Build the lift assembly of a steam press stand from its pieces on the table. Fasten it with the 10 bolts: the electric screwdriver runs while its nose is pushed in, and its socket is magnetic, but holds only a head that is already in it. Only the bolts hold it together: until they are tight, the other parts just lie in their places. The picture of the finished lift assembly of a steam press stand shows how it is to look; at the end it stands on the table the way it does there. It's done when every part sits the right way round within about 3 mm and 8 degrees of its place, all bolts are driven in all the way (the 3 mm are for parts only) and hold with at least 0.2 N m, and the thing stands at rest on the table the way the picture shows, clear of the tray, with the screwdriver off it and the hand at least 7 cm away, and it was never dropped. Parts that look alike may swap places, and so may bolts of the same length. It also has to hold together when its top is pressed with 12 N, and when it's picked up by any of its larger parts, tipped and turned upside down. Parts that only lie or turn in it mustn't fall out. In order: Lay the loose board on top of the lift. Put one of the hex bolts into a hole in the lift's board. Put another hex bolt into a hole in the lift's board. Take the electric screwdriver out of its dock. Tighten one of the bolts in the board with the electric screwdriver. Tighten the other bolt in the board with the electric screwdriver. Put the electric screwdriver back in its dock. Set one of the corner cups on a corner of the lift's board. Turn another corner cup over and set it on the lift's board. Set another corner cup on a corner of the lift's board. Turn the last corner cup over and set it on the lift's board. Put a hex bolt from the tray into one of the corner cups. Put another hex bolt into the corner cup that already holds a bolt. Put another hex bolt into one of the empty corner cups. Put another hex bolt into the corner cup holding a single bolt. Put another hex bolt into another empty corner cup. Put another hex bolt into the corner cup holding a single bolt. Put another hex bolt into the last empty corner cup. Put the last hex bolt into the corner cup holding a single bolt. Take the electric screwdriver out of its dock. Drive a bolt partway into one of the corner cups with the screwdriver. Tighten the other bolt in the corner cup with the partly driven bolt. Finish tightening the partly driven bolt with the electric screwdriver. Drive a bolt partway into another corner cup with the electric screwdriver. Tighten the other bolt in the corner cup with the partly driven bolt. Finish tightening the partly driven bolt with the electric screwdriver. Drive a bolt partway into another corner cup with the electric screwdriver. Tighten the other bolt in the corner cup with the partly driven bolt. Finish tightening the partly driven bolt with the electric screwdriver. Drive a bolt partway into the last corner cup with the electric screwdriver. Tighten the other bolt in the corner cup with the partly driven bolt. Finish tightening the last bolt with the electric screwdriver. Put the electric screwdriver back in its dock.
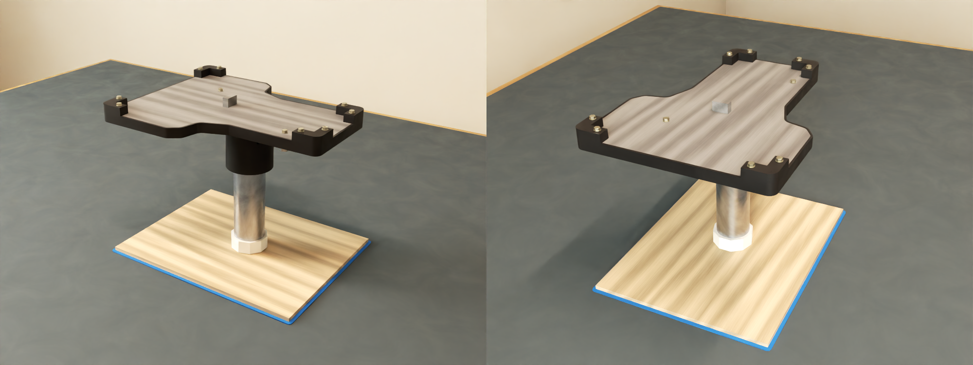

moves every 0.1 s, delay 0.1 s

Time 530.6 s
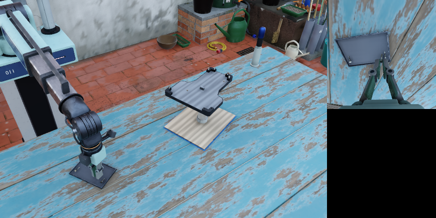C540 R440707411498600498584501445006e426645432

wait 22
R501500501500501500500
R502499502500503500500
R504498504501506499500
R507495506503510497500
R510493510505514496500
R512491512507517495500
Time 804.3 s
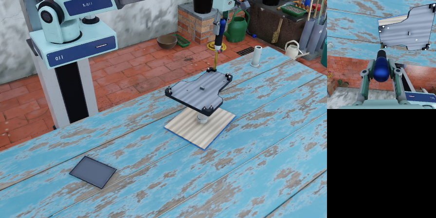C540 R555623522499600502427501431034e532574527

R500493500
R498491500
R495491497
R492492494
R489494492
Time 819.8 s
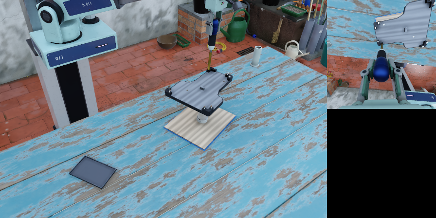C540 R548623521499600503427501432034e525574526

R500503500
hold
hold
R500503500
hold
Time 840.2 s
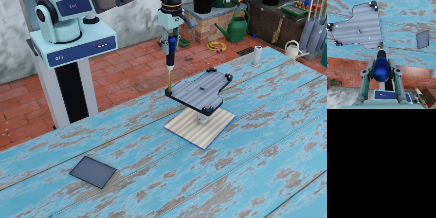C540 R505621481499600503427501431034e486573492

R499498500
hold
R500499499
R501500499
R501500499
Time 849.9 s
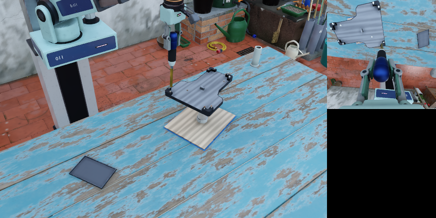C540 R507619484499600503427501431034e488571495

hold
R500499500
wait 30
R499500502
R497501503
R496502504
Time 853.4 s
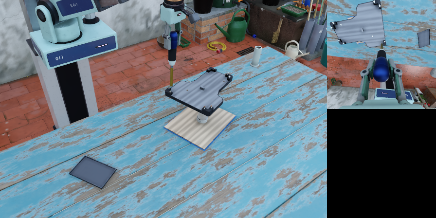C540 R507619485499600503427501431034e488571496

R495502504
R495503504
R496503504
R498502502
R500501501
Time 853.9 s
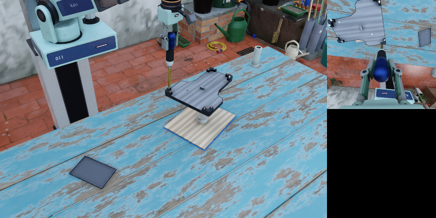C540 R505621487499600503427501431034e486573498

hold
hold
hold
hold
hold
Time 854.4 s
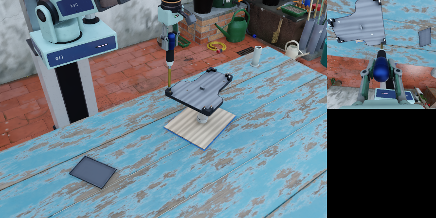C540 R505621487499600503427501431034e486573498

hold
hold
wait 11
R499499500
hold
R499498499
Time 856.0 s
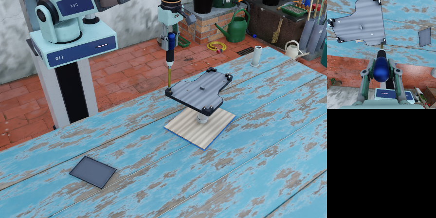C540 R505621487499600503427501431034e486573498

hold
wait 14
R500500501
hold
hold
R499500500
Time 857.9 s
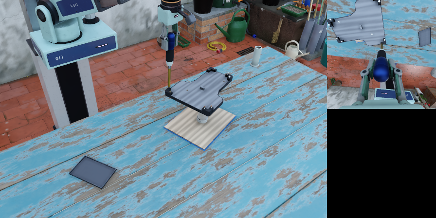C540 R505621487499600503427501431034e486573498

R499501500
R500501500
hold
R501501501
R500501500
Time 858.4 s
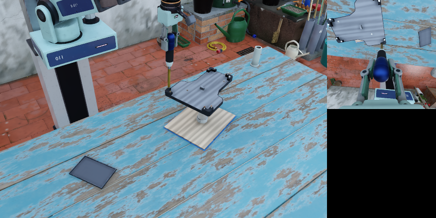C540 R505621487499600503427501431034e486573498

hold
R500502499
hold
hold
R500502500
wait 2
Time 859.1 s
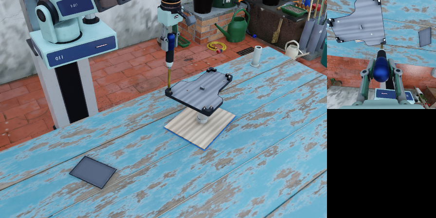C540 R505622487499600503427501431034e486574498

hold
hold
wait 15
R501502499
hold
R502502499
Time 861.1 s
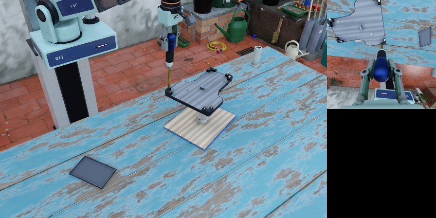C540 R505622487499600503427501431034e486574498

R501502500
R501502501
R500503502
hold
R500502500
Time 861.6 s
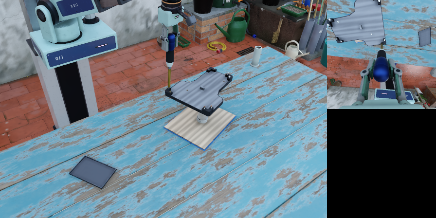C540 R505622487499600503427501431034e486574498

R500502500
R500502499
R500503499
hold
R501503499
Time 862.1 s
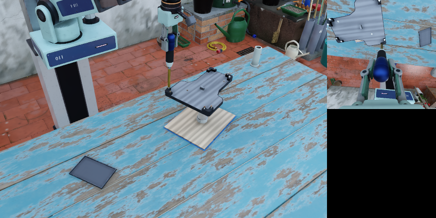C540 R505622487499600503427501431034e486574498

R502503500
R501503501
hold
hold
R500503500
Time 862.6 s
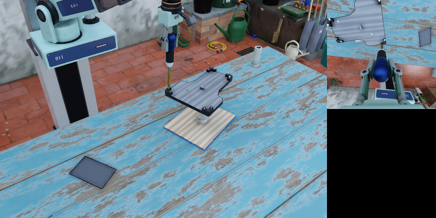C540 R505622487499600503427501431034e486574498

hold
hold
hold
hold
R501504500
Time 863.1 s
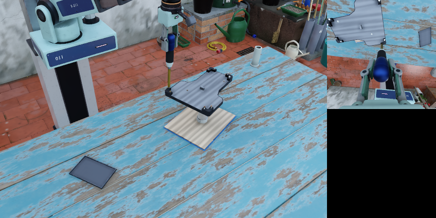C540 R505622487499600503427501431034e486574498

hold
hold
hold
hold
R500504499
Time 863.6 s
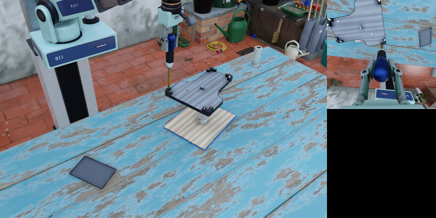C540 R505622487498600503427501431034e486574498

hold
hold
hold
R501505499
hold
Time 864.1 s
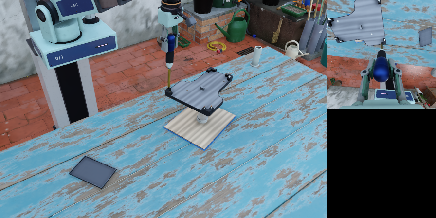C540 R505622487499600503427501431034e486574498

R501500500500500500500
hold
R500500500
hold
hold
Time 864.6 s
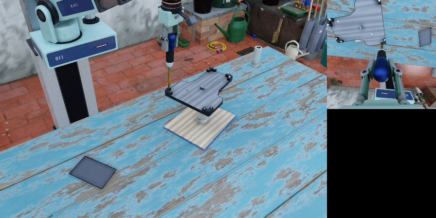C540 R505622487498600503427501431034e486574498

hold
hold
hold
R500501499
R500500499
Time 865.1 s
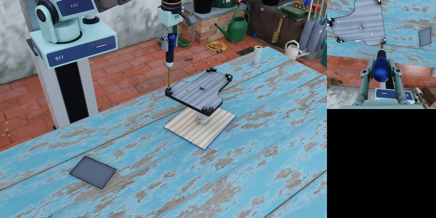C540 R505622487498600503427501431034e486574498

hold
R500500500
R500500500
R500499500
hold
R500498500
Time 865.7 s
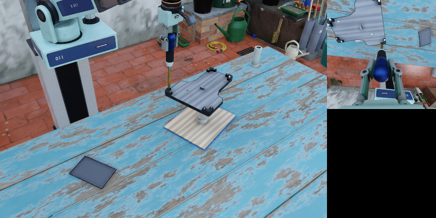C540 R505621487499600503427501431034e486573497

R500497500
hold
R500498500
hold
hold
R500499500
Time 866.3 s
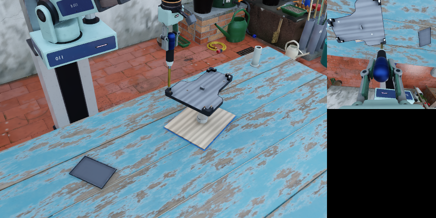C540 R505621487499600503427501431034e486573498

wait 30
R500500500
hold
R500501499
R500501500
R500502500
R500502501
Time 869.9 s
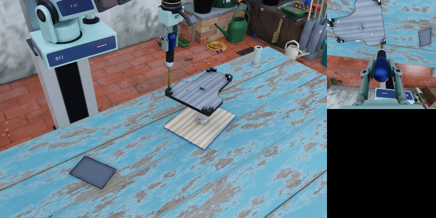C540 R505621486498600503427501431034e486573497

hold
hold
R500503500
hold
R500504501
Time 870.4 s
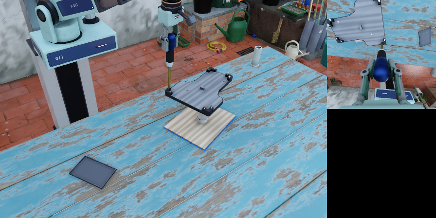C540 R505622487499600503427501431034e486574498

hold
hold
R499503500
R500503499
R500503499
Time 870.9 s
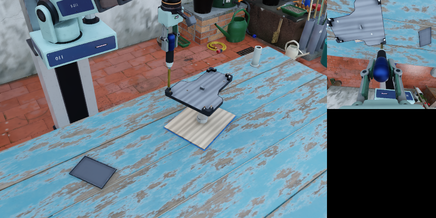C540 R505622487498600503427501431034e486574498

hold
R501503500
R501502501
hold
hold
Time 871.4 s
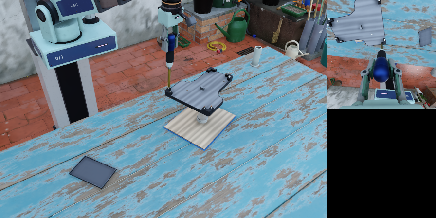C540 R505622487498600503427501431034e486574498

R500503501
hold
R499504501
R499504500
R499504499
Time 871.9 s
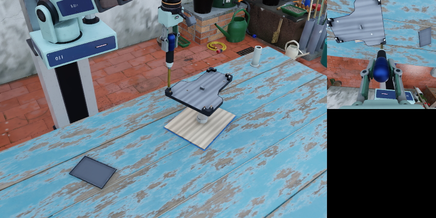C540 R505622487498600503427501431034e486574498

R500504499
R500500500500500500500
R501500500
hold
hold
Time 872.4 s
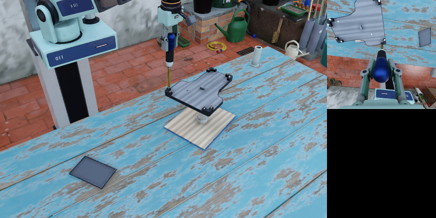C540 R505622487499600503427501431034e486574498

hold
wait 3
R500501500
R501500500
hold
R501500500
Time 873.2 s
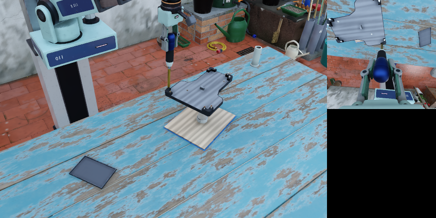C540 R505622487499600503427501431034e486574498

R500499501
hold
R499498501
hold
hold
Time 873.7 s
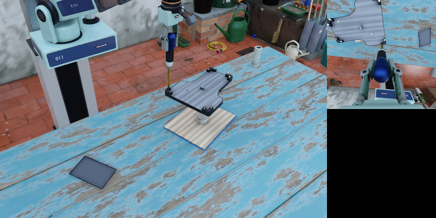C540 R505622487499600503427501431034e486574498

hold
hold
hold
hold
hold
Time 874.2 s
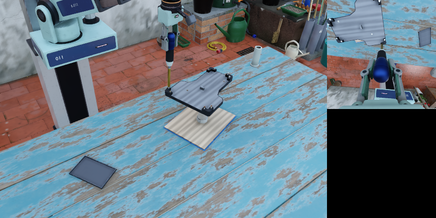C540 R505621487499600503427501431034e486573498

hold
hold
hold
hold
hold
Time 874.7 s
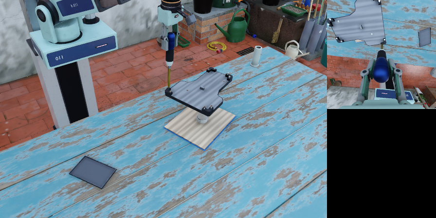C540 R505621487499600503427501431034e486573498

hold
hold
hold
hold
hold
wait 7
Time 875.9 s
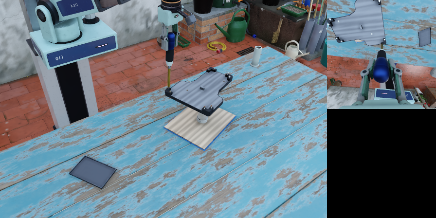C540 R505621487499600503427501431034e486573498

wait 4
R501498500
R502497499
R504494497
R505493495
R505494495
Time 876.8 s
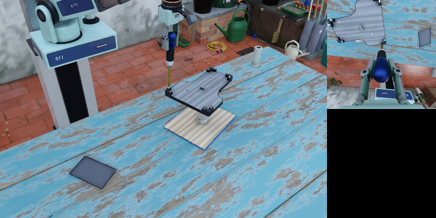C540 R506620487499600503427501431034e487573498

R504497496500501500500
hold
R501499499
hold
hold
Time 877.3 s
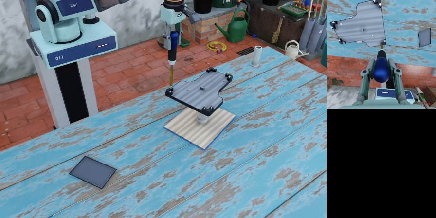C540 R507619485499600504427502432034e488571496

hold
hold
hold
hold
hold
hold
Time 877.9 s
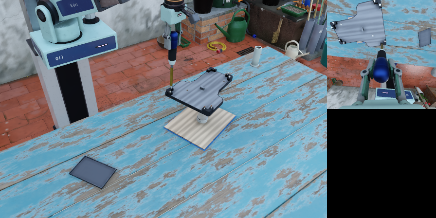C540 R507619485499600504427502432034e488571496

hold
hold
hold
hold
hold
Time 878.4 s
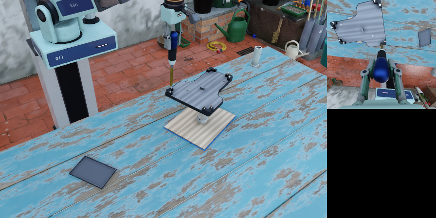C540 R507619485499600504427502432034e488571496

hold
hold
hold
hold
hold
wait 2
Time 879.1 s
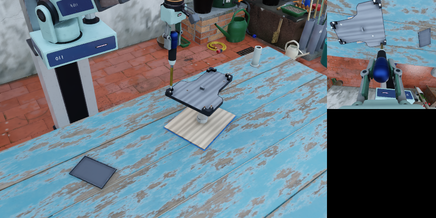C540 R507619485499600504427502432034e488571496

hold
hold
hold
hold
hold
hold
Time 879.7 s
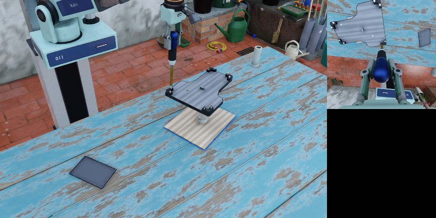C540 R507619485499600504427502432034e488571496

hold
hold
hold
hold
hold
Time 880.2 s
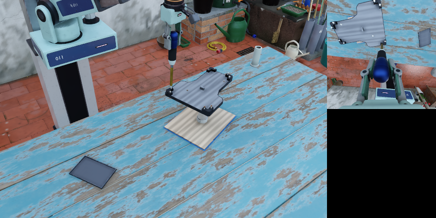C540 R507619485499600504427502432034e488571496

hold
hold
hold
hold
hold
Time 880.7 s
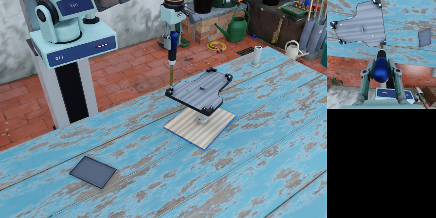C540 R507619485499600504427501432034e488571496

hold
hold
hold
hold
hold
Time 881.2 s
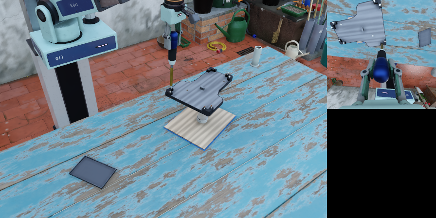C540 R507619485499600504427501432034e488571496

hold
hold
hold
hold
hold
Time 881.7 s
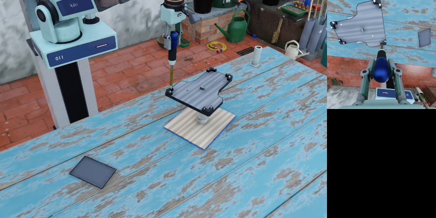C540 R507619485499600504427502432034e488571496

hold
hold
hold
hold
hold
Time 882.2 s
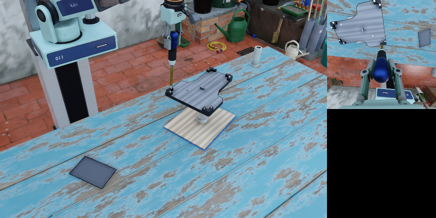C540 R507619485499600504427501432034e488571496

hold
hold
hold
hold
hold
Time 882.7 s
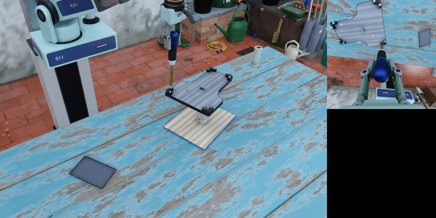C540 R507619485499600504427502432034e488571496

hold
hold
hold
hold
hold
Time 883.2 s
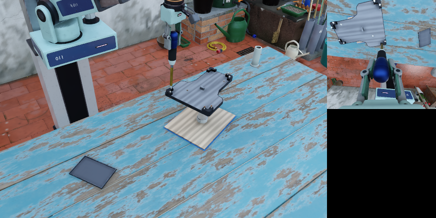C540 R507619485499600504427501432034e488571496

hold
hold
hold
hold
hold
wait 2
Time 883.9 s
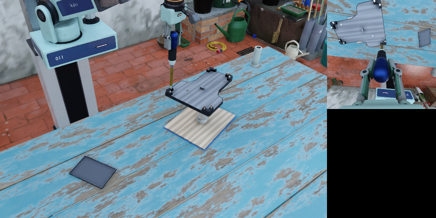C540 R507619485499600504427502432034e488571496

R500499501
R500500502
hold
R500500502
R500499502
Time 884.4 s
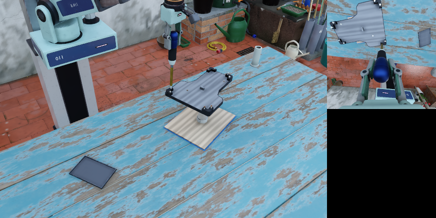C540 R507619486499600503427501432034e488572496

hold
R500499502
R500500501
hold
R500501500
